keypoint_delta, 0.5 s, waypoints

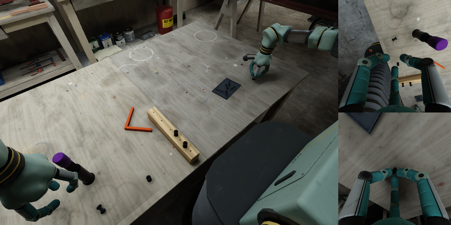R 465 629 748, 1 100 -1, 54 1 84, 11, tips 0 -15 144, 11 7 143, -11 6 144. L -273 401 90, 0 100 0, -81 0 59, 27, tips 0 22 146, 19 -10 146, -19 -10 146. Base. Camera 661, -4 78 62, 100 5 0

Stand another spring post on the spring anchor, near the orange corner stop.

R502519502489499488504499514t500495502i506503503m491504504 L500500500496500502503500497t500500500i500500500m500500500 B500500500
